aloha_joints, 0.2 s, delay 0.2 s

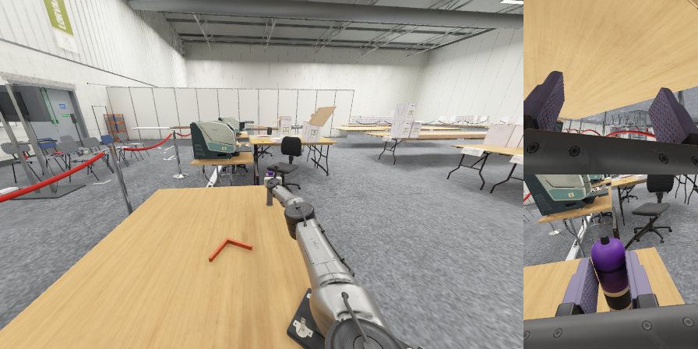R joints 83 88 -99 20 -18 -13 -57, 201 -1091 964, 18 -98 2, -98 -18 0, 32. L joints 51 69 -30 127 97 -86 -8, 422 293 909, 25 -43 -87, 87 50 0, 94. Torso joints 135. Base. Head -85 19. Camera 168 -93 1327, 8 -94 -33, -100 -9 0
[0.882, 1.207, -0.532, 2.216, 1.687, -1.496, -0.139, 1.00, 1.451, 1.544, -1.720, 0.357, -0.312, -0.224, -0.999, 0.35, 0.135, 0.000, 0.000, 0.000, -1.483, 0.337]

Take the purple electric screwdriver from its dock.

[0.882, 1.206, -0.532, 2.216, 1.687, -1.496, -0.139, 1.00, 1.429, 1.583, -1.732, 0.442, -0.420, -0.301, -0.871, 0.32, 0.135, 0.000, 0.000, 0.000, -1.483, 0.337]
